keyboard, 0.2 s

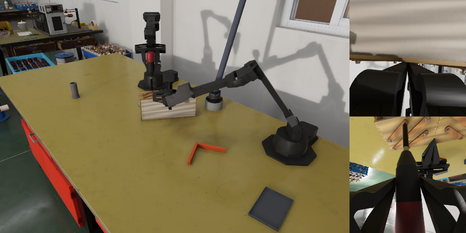R -113 398 1172, 5 67 -74, 100 -1 6, 36. L -27 529 1126, -6 31 95, -100 1 -7, 0. Camera 664, 0 50 86, 100 -1 0

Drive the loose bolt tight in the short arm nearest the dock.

R> x10
